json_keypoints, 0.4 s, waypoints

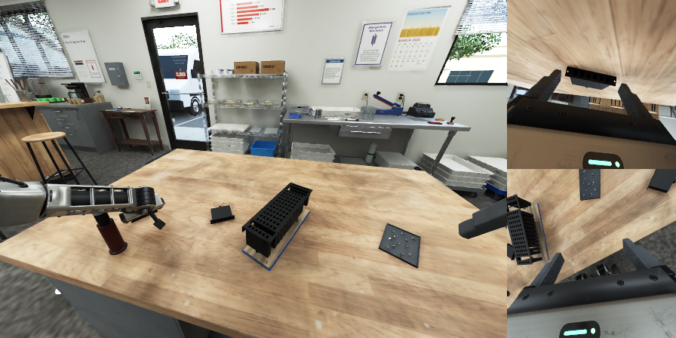R 347 -281 291, 42 0 -91, -31 -94 -14, 108. L 518 560 28, 37 60 -71, -85 53 0, 105. Base. Camera 129 22 477, 87 22 -45, 24 -97 0
{"right": {"points": [297.1, -280.7, 400.1, 367.1, -220.3, 300.3, 327.8, -340.8, 282.0]}, "left": {"points": [473.6, 487.7, 112.8, 465.5, 592.8, 28.0, 571.5, 526.8, 28.0]}, "base": [0.0, 0.0, 0.000]}

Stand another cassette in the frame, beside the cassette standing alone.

{"left": {"points": [473.6, 487.8, 101.5, 466.7, 592.1, 16.7, 570.2, 527.7, 16.7]}}
